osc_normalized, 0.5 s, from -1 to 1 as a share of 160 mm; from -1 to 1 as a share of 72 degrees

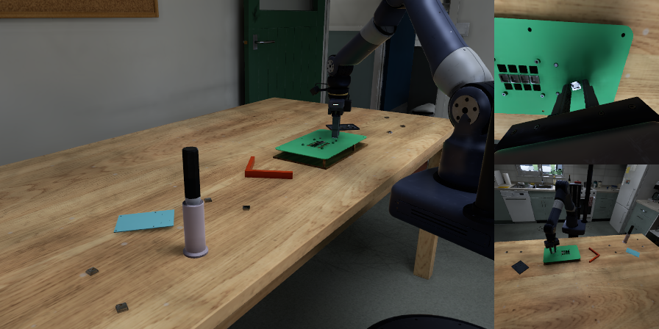R 571 -75 49, 0 0 -100, 62 -79 0, 25. Base. Camera -411 949 417, 78 -53 -33, -56 -83 -1

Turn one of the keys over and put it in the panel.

[-0.002, 0.005, -0.030, 0.000, 0.000, 0.000, 0.55, 0.000, 0.000, 0.000]
